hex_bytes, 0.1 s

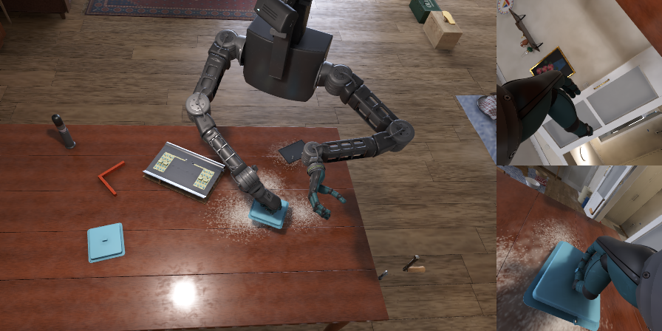R 201 1353 779, 4 100 1, 94 -3 -35, 0, tips 18 36 106, 19 55 108, 7 45 64, -10 42 57. L 377 1058 624, 69 1 -73, 73 0 69, 75, tips 15 -2 125, 21 -92 126, 4 -92 126, -13 -93 122. Base. Camera 1419, 6 80 59, 100 -8 0

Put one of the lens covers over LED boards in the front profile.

81C74274E88A8A48D2FFF80080080080080080080080080080080080080080080080080080038F800800800800800800800800800800800800800800800
